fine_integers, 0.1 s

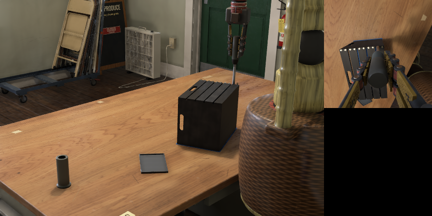R 498 -280 343, 0 0 -100, -94 -35 0, 30. Base. Camera -644 1264 778, 67 -66 -34, -70 -72 1
49794,-28035,34271,-25768,17964,54,3001,0,0,0

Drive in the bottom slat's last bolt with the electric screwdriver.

49776,-28166,34742,-25802,18010,35,1521,-1,-1,-1
